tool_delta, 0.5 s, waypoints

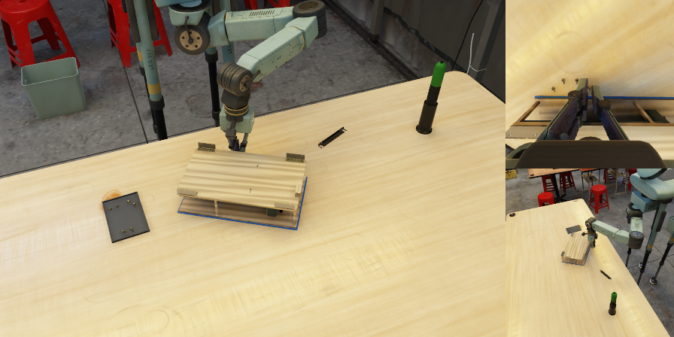R -64 915 1050, 0 100 1, 98 1 -21, 6. Base. Camera 1713, -2 68 73, 100 3 0

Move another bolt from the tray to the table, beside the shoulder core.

R499501519500500500494
